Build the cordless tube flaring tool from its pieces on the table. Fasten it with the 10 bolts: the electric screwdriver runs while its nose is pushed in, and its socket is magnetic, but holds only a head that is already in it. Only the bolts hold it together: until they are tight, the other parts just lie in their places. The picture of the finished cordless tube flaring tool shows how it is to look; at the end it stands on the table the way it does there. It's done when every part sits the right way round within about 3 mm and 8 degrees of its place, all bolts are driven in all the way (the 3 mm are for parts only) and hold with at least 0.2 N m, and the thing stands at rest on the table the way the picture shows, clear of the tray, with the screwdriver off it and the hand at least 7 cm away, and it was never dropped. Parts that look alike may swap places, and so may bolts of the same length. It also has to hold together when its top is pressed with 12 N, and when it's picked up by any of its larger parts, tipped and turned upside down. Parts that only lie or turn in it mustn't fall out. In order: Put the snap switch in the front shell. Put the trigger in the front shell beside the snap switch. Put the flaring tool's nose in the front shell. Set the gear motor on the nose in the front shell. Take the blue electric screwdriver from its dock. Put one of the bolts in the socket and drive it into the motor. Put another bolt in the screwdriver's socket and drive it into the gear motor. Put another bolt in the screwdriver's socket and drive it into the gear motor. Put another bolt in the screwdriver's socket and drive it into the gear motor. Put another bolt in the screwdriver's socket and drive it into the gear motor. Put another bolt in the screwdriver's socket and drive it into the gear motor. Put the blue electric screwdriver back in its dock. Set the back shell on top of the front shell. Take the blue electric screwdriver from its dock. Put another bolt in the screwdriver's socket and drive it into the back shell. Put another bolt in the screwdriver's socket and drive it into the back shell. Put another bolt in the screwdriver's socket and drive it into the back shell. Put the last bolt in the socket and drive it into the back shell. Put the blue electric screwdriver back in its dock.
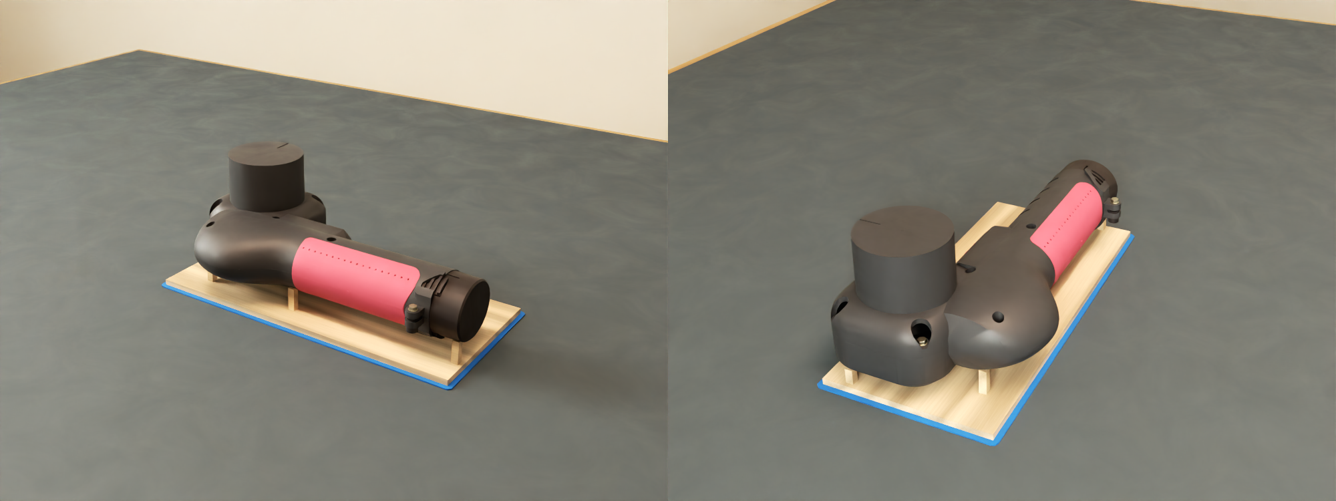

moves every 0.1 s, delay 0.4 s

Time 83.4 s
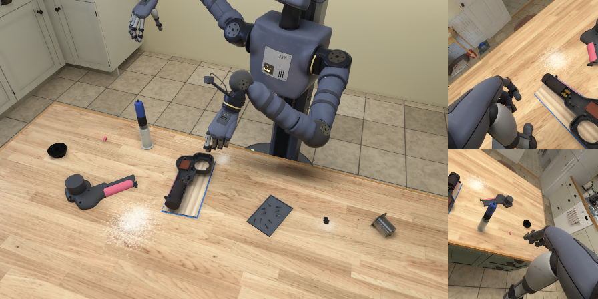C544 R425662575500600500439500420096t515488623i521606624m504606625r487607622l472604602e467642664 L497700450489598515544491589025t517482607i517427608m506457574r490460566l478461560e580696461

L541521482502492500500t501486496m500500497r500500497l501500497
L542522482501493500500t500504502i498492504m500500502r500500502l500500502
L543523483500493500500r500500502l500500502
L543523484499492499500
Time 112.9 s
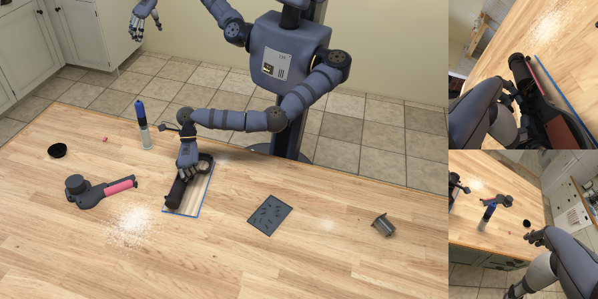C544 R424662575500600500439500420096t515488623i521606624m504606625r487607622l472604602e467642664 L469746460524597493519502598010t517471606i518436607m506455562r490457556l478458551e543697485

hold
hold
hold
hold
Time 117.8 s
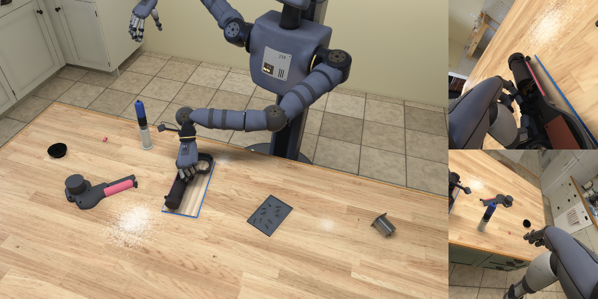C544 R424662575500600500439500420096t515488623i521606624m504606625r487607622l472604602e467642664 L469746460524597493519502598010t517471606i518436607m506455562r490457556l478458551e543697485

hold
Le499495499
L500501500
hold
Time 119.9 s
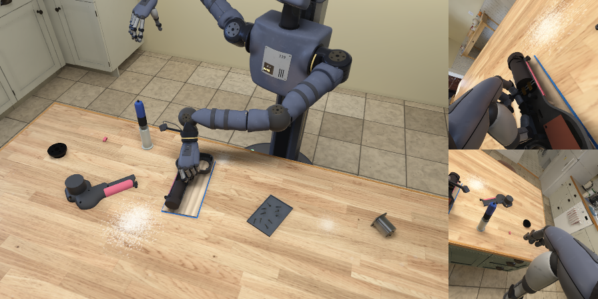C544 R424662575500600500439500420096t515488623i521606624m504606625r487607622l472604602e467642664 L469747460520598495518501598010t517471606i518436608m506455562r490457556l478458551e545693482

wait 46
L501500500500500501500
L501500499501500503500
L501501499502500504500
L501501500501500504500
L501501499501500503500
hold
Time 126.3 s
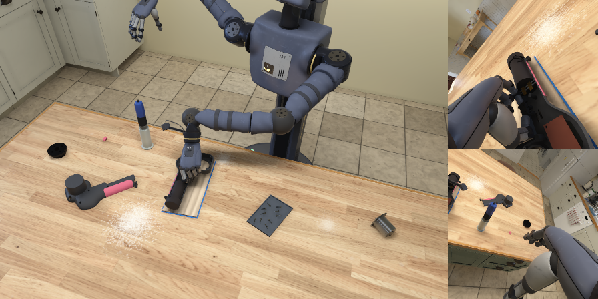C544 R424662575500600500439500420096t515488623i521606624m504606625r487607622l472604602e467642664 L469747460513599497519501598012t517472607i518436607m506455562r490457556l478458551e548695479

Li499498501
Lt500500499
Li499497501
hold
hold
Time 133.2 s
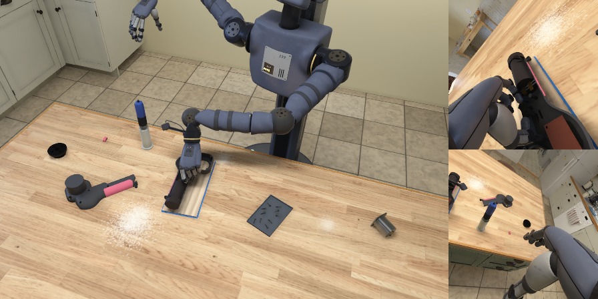C544 R424662575500600500439500420096t515488623i521606624m504606625r487607622l472604602e467642664 L469747460513599497519501598016t516475606i518432608m506455562r490457556l478458551e548694479

hold
hold
hold
hold
hold
hold
hold
hold
hold
Li499499500
hold
hold
hold
Li500498501
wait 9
Li500499502
hold
hold
hold
hold
hold
Li500498501
hold
hold
Li500498500
hold
hold
hold
hold
hold
hold
Li500499501
hold
hold
hold
hold
hold
hold
hold
hold
Li499499501
hold
hold
hold
hold
hold
hold
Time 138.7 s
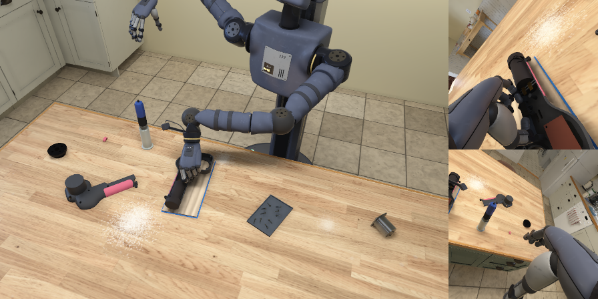C544 R425662575500600500439500420096t515488623i521606624m504606625r487607622l472604602e467642664 L469747460513599497518501598016t516475606i518432608m506455562r490457556l478458551e548694479

Li500499501
hold
hold
Li500500501
hold
hold
hold
hold
hold
hold
hold
hold
Li500499501
Li501499501
hold
hold
hold
hold
Li499499500
hold
hold
hold
hold
hold
hold
hold
hold
hold
Li499499501
hold
hold
Li500499501
hold
hold
hold
hold
hold
hold
hold
hold
hold
Li500499501
hold
hold
hold
hold
hold
Li500499501
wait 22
Li500498501
hold
hold
hold
hold
hold
hold
hold
hold
hold
hold
hold
hold
hold
hold
hold
hold
hold
hold
Li500499501
hold
hold
hold
hold
hold
Li499499501
hold
hold
hold
hold
hold
Li500499501
hold
L500497500
L499491500
L498484500m500501502r500501501l500501501
L499480501i500500499m500501506r500501502l500500503e499485497
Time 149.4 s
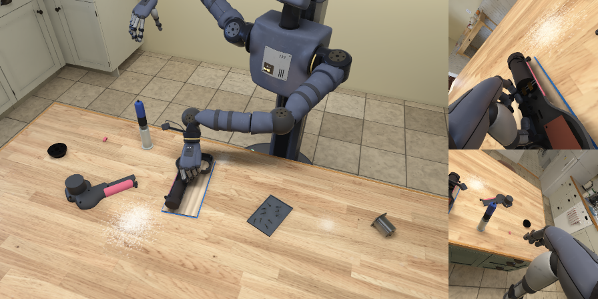C544 R424662575500600500439500420096t515488623i521606624m504606625r487607622l472604602e467642664 L469747460513599497519501598016t516475606i518432608m506455562r490457556l478458551e548694479

L500478501r500502506l501502505e499479496
L501476500m500500506r500501504l500501503
L500475499m500500506r500503504l501502505
L500474499r500502503e499481498
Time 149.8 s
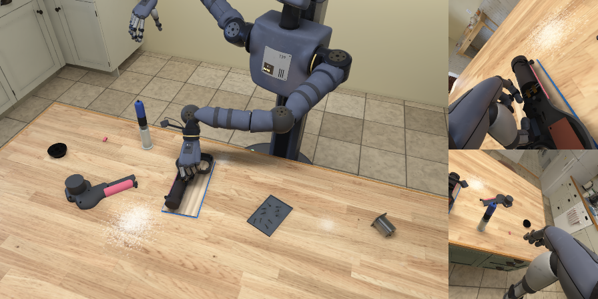C544 R424662575500600500439500420096t515488623i521606624m504606625r487607622l472604602e467642664 L469741460513599497519500598016t516475606i517431608m506456565r490458557l478459552e548691479

L500478500t501500500m500500503r500501503l501501503
L500484500m500500502l500500502e499484500
Re500499500 L500492500r500500502
L500497500r500499502e499495500
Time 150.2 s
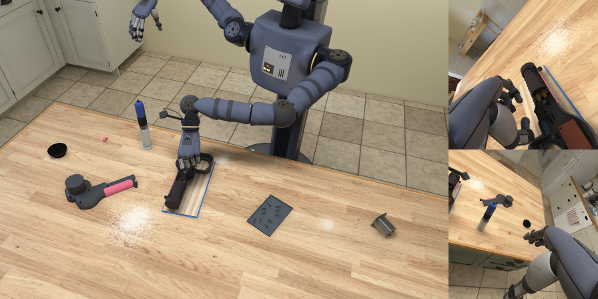C544 R425662575500600500439500420096t515488623i521606624m504606625r487607622l472604602e467642664 L469732460513599497519500598016t516475606i517432607m506456572r490460562l478461557e548685478

hold
hold
hold
hold
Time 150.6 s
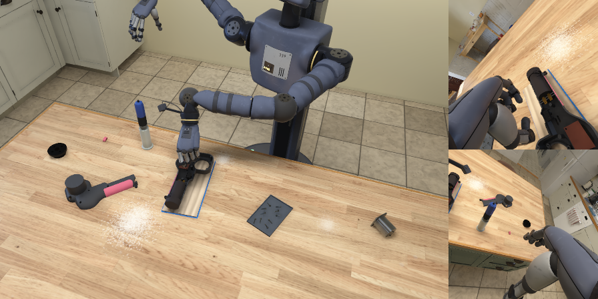C544 R425663575500600500439500420096t515488623i521606624m504606625r487607622l472604602e467641664 L469726460513599497519500598016t517475606i517432607m506456574r490461565l478461559e548679477

hold
R500500497 L502500498500499500500 B500500508
R501500489500498500500 L509500492500498500500 B500500524
R503500476500495500500 L521501483500495500500 B500500542
R506500466500493500500 L530501477500494500500 B500500554
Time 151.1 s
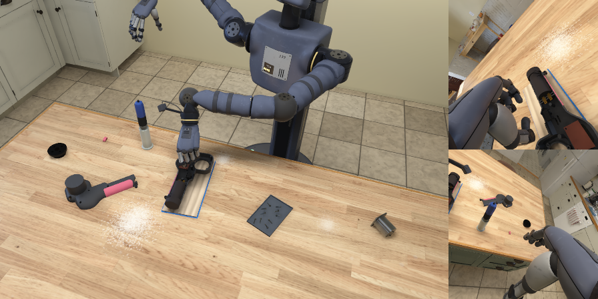C544 R424662575500600500439500420096t515488623i521606624m504606625r487607622l472604602e467642664 L469726460513599497519500598016t517475606i517432607m506456574r490460566l478461560e547678477

R508499467500494500500e496482480 L530501480500494500500 B500500560
R507499480500496500500 L521500489500496500500 B500500558
R503499496 L506498499 B500500548
R495499512499502500500 L489498507500502500500e492496504 B500500531
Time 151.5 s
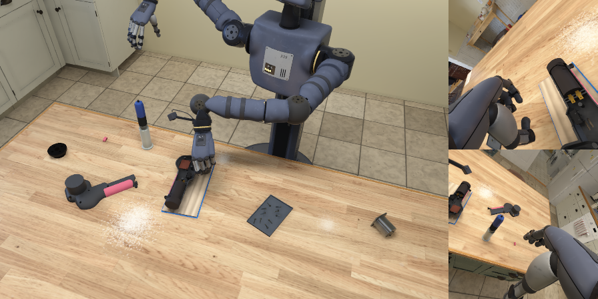C544 R428663551501600500454500411096t515488623i521606624m504606625r487607622l472604602e455639647 L492726445514599499501501600016t517475606i517432607m506456574r490460566l478461560e566679471

R488501525499505500500e504511518 L473499512500505500500 B500500513
R486501532499507500500 L465500515500506500500e473498512
R489500529500506500500e506517519 L470500514500506499500
R495499517 L481497508
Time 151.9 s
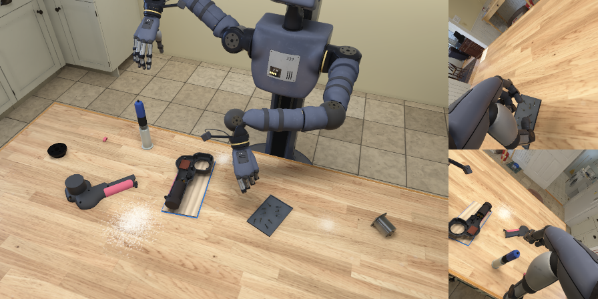C544 R437662527501600501470501405096t515488623i521606624m504606625r487607622l472604602e448635627 L517726433514599502484501599016t517475606i517432607m506456574r490460566l478461560e586679471

R499500507501502500500 L493501503500501500500
L498499499500501501500
hold
hold
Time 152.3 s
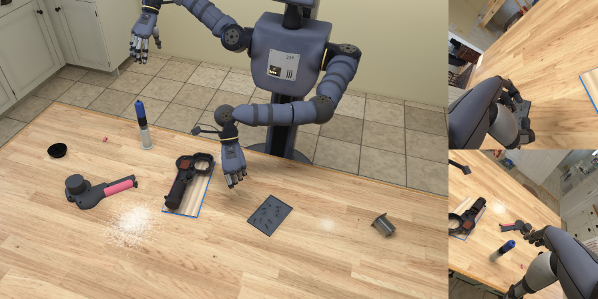C544 R432663538501600499463500407096t515488623i521606624m504606625r487607622l472604602e450642635 L505726439515599501492501600016t517475606i517432607m506456574r490460566l478461560e576679475

hold
hold
hold
hold
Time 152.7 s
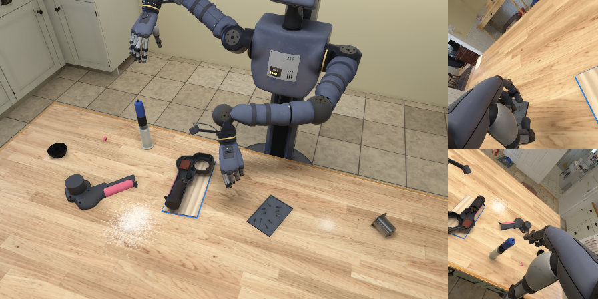C544 R432662538500600500462500408096t515488623i521606624m504606625r487607622l472604602e451642635 L505726438514599501493500600016t517475606i517431607m506456574r490460566l478461560e576679475

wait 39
Ri498500500m500488501r500494501l500499501
Ri496500500m500457488r500467498l502482507
Ri495500500m501441464r502438474l505451500
Rm502455454r502444453l507437474
Ri498500500m502479465r503468451l505456454
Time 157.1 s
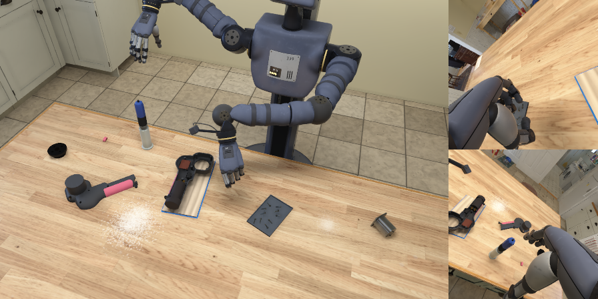C544 R432662538500600500462500408096t515488623i521606624m504606625r487607622l472604602e451641635 L504726438514599501493501600016t517475606i517432607m506456574r490460566l478461560e576679475

Rm501495485r502493472l503483458
Rm501498493l500499480
Rm500500495r500500498l501500496
Rr500500496l501501498
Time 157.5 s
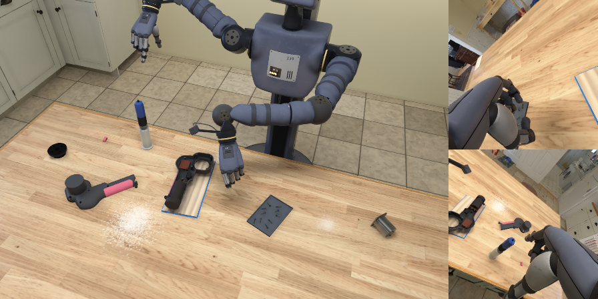C544 R432662538501600500462500408072t515488623i516604624m506545582r490541579l478539581e451641635 L504726438514599501493501600016t517475606i517432607m506456574r490460566l478461560e576679475

hold
Rr500500498l500500498
Rr500500499l500500499
hold
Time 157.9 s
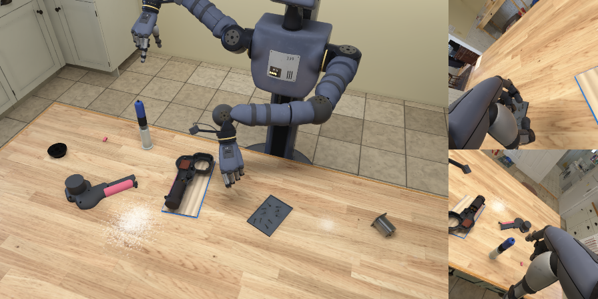C544 R432662538500600500462500408072t515488623i516606624m506543575r490540570l479538562e451641635 L504726438514599501493501600016t517475606i517431607m506456574r490460566l478461560e576679475

R500500500t500503501i500497501
R497505499t500511501i500489501
R492511498500499501500t500511501
R486518496500498501500t500512500i500488498
R482525494501498502500t500509497i499487489
R478532492501498502500t500511490i500485483
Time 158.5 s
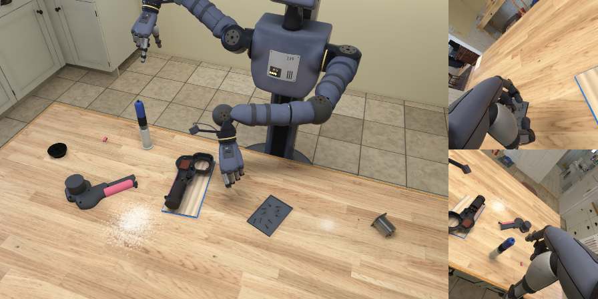C544 R431663538500600500462500408066t515491624i516601625m506544574r490540567l479539559e450642635 L505726438514599501493501600016t517475606i517432607m506456574r490460566l478461560e576679475

R475537491500497503500t501513483i501489485
R474540491500497503500i502490492e490514494
R475541491501497503500t501511491i501494498
R475540492501497503500t500509497i500495500
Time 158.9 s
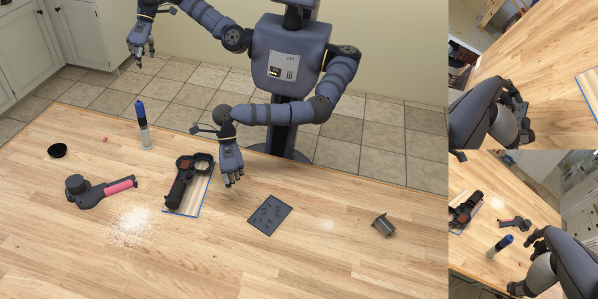C544 R425672536498600501464501407044t515505623i515584619m506544574r490540567l479539559e448646634 L504726438514599501493501600016t517475606i517431607m506456574r490460566l478461560e576679475

R474540492501497503500t499501500i500499500 L500500500
R473539491500497503500t500504498i501493498m500500498r500501498l500500498
R472538489500497503500t501510497i503487495m500500497r500500497l500500497
R473538490501497503500t502517494i503483492m500500497r500500497
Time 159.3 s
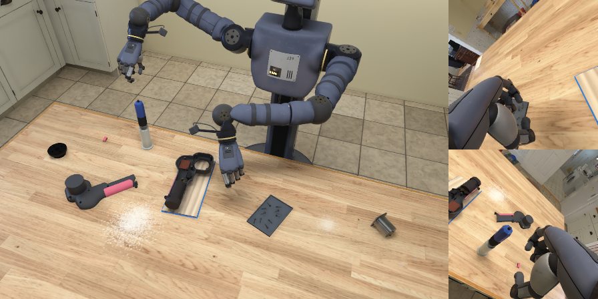C544 R412692532494600502469500405023t517520607i517572607m506544574r490540567l479539559e442654630 L505726438514599500493501600016t517475606i517431607m506456574r490460566l478461560e576679475

R473539491501497503500t500500501i499504502m500500502r500500501l500500502
R473538492500497503500m500500502l500500502
R473537492500497503500
R473539492501497503500t500496501m500500501l500500501
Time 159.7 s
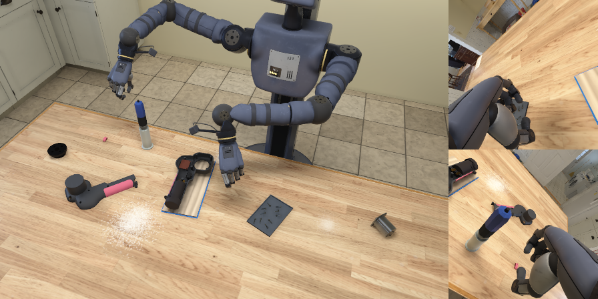C544 R400709527490600503474500403007t517530604i519560603m506544572r490540564l479539557e436664624 L504726438514599500493501600016t517475606i517431607m506456574r490460566l478461560e576679475

R474542491501497503500
R475542491500497503500
R476538491500498503500
R479531492501498503500
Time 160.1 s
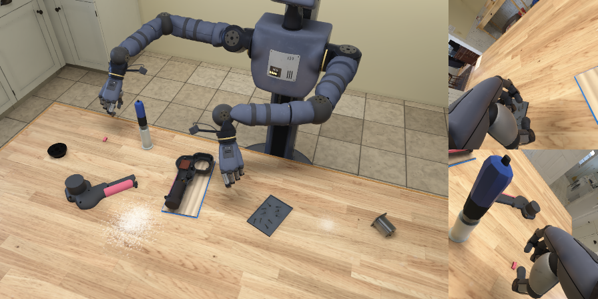C544 R389724524487599503478500402016t517525606i517569607m506544574r490540566l479539559e433673619 L504726438514599500493501600016t517475606i517431607m506456574r490460566l478461560e576679475

R483524493
R488517496500499502500
R492512498
R496506499
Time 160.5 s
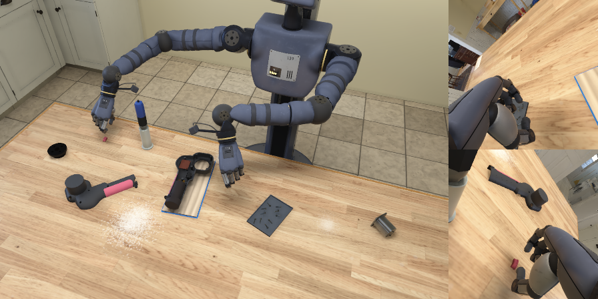C544 R378742520484599503482500402017t517524606i517569607m506543574r490540566l478539560e431689610 L504726438514599500493501600016t517475606i517432607m506456574r490460566l478461560e576679475

hold
hold
hold
hold
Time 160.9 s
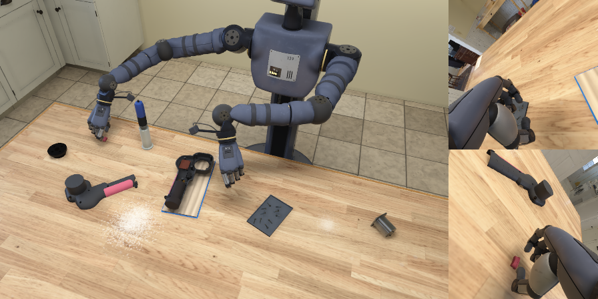C544 R373749518482598503484500401017t517524606i517569607m506543574r490540566l478539560e431697603 L504726438514599500493501600016t517475606i517431607m506456574r490460566l478461560e576679475

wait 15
R499503500
R499508501
R499512501
R499513500
R500511500
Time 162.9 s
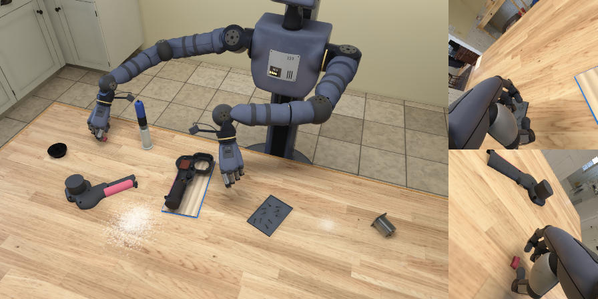C544 R373750518481598503484500401017t517524606i517570607m506543574r490540566l478539560e431697603 L504726438514599501493501600016t517475606i517431607m506456574r490460566l478461560e576679475

R501508500
R500504500
hold
R500500500
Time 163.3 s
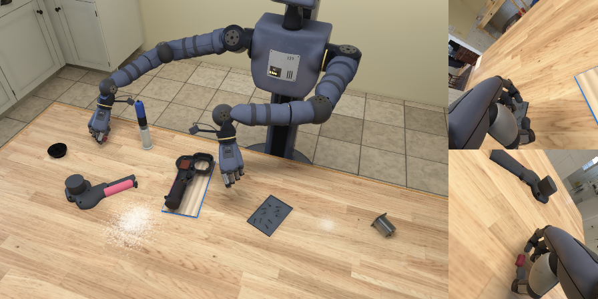C544 R372754518482598503484500401017t517524606i517570607m506543574r490540566l478539560e432699602 L504726438514599501493501600016t517475606i517431607m506456574r490460566l478461560e576679475

R501500500
hold
hold
hold
hold
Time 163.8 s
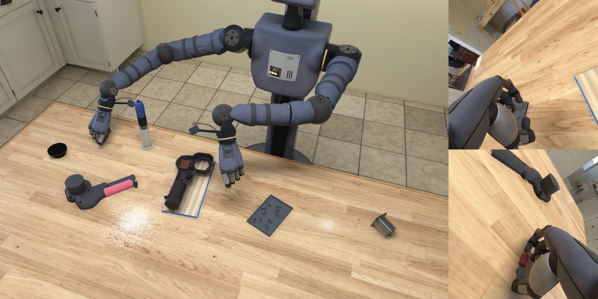C544 R372756519482598503484500401017t517524606i517570607m506543574r490540566l478539560e432700601 L504726438514599501493501600016t517475606i517431607m506456574r490460566l478461560e576679475

Rt501505500i501495500
R501500501
hold
Rt500502500i500495500
Ri500495500
Rt499497500i500499500
Rt500500499i501499499m500500499r500500499l500500499
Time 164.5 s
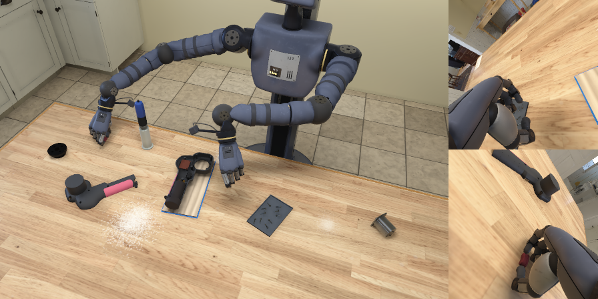C544 R372756519482598503484500401012t518527607i518566608m506543574r490540566l478539560e432699602 L504726438514599501493501600016t517475606i517431607m506456574r490460566l478461560e576679475

Rt500503498i501497498m500500497r500500497l501500497
hold
Rt500504499i500495499m500500497r500500497l501501497
Rt500504499i500495498m500500497r500500497l501500497
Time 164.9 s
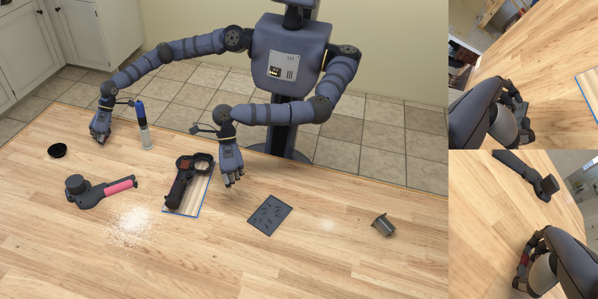C544 R373756519482598503484500401010t518528607i518563608m506543574r490540566l478539560e432699602 L504726438514599501493501600016t517475606i517431607m506456574r490460566l478461560e576679475

Rm500500497l500500498
Ri501495498m500500497r500500497l500500498
Rm500500497r500500497l500500498
Rm500500497l500501498
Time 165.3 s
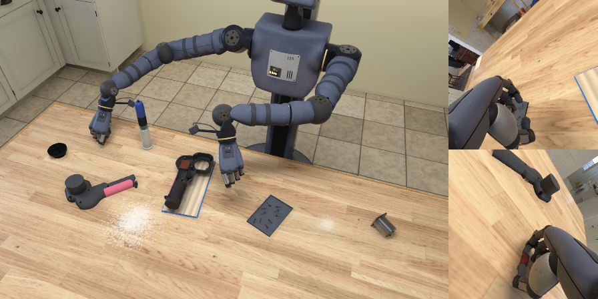C544 R373756519482598503484500401009t518530606i518562608m506543571r490540562l479540556e432699602 L504726438514599501493501600016t517475606i517431607m506456574r490460566l478461560e576679475

Rm500500497r500501498l500501498
Rm500500497
Rm500501498r499501499l500501499
Rm500501498r499501499l500501499
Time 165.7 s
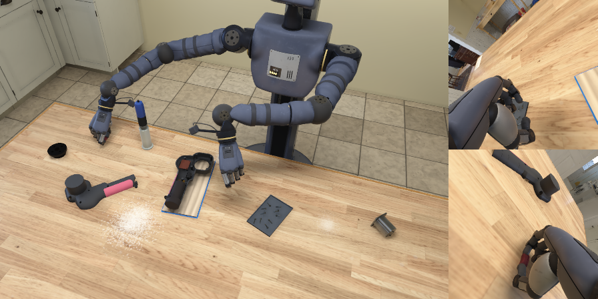C544 R373756519482598503484500401008t518530606i518563608m506544567r491540559l479540553e432699602 L504726438514599501493501600016t517475606i517431607m506456574r490460566l478461560e576679475

Rm500501499
Rr500501499
Rr500501499
hold
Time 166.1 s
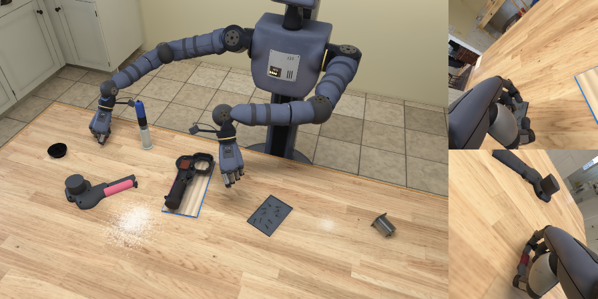C544 R373756519482598503484500401009t518530606i518563608m506545563r490542556l478542551e432699602 L504726438514599501493501600016t517475606i517431607m506456574r490460566l478461560e576679475

Rr500501499
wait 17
R500499500
R500496500
R500492500i501494497
R500487500
R501483499
R502486499
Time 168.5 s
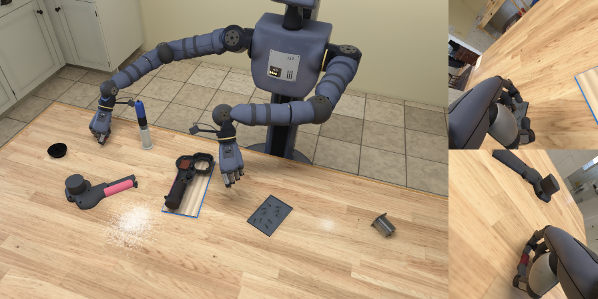C544 R373756519482598503484500401009t518530606i518563608m506545563r490543556l478542551e432699602 L504726438514599501493501600016t517475606i517431607m506456574r490460566l478461560e576679475

R501492500
R500496501
R500498500
Rt499503498
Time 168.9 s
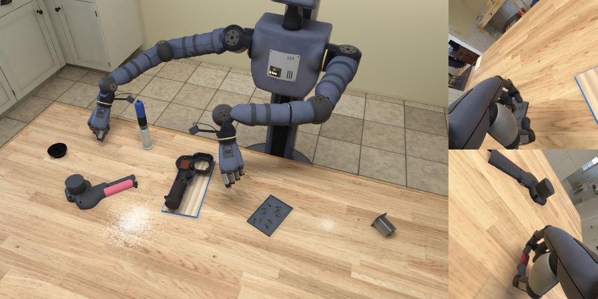C544 R373750519481598503484500401009t518530606i518563608m506545563r490543556l478542551e432697603 L504726438514599501493501600016t517475606i517431607m506456574r490460566l478461560e576679475

hold
hold
hold
R500497500 L500498500
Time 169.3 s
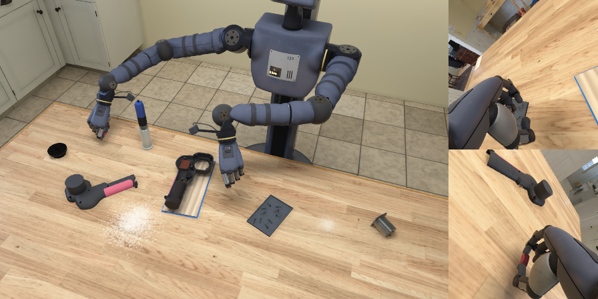C544 R373749519482598503484500401009t518530606i518563608m506545563r490543556l478542551e431696603 L504726438514599501493501600016t517475606i517431607m506456574r490460566l478461560e576679475

R500492500e500493501 L500493500
R500486501e500485501 L501486500e500486500
R501480501e500479501 L501479500e500479500
R501475500e500475500 L501475500e500475500
